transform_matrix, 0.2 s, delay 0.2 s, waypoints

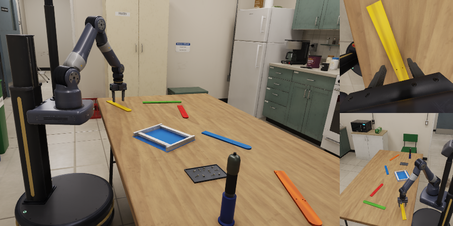R 286 355 47, 0 -1 -100, 82 57 -1, 60. Base. Camera 574 -1419 522, 5 95 -30, 100 -4 4
matrix: -0.575 0.818 -0.005 0.286 0.818 0.575 -0.005 0.355 -0.002 -0.007 -1.000 0.047; gripper: 0.060
base: 0.000 0.000 0.000

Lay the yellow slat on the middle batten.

matrix: -0.614 0.789 -0.004 0.287 0.789 0.614 -0.005 0.353 -0.002 -0.007 -1.000 0.047; gripper: 0.063
